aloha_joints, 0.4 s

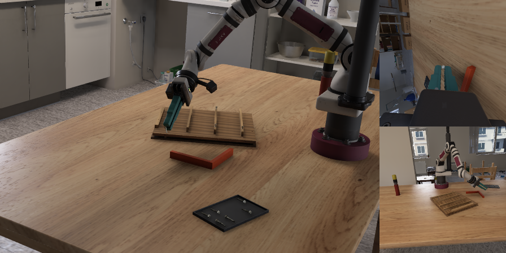R joints -21 54 88 56 66 -57, 389 362 96, -15 80 -58, 1 -58 -81, 6. Camera -309 1556 567, 44 -84 -32, -87 -49 6
[-0.374, 0.950, 1.539, 0.982, 1.151, -0.997, 0.07]

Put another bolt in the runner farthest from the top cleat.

[-0.202, 0.827, 1.743, 1.142, 0.985, -1.329, 0.04]
